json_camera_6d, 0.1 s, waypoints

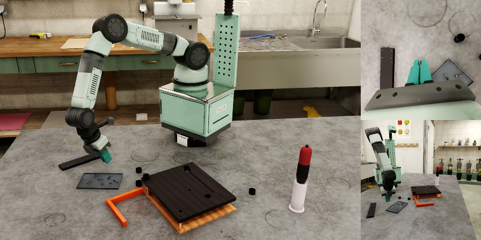R -281 147 1325, 26 70 67, 79 25 -57, 6. Camera 712, 0 -92 -40
{"arm": {"position": [-0.281, 0.147, 1.325], "rotation": [0.561, -0.673, 0.482, 0.786, 0.250, -0.565], "gripper": 0.006}}

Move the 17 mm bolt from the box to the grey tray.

{"arm": {"position": [-0.239, 0.184, 1.274], "rotation": [0.583, -0.665, 0.467, 0.767, 0.259, -0.588], "gripper": 0.000}}
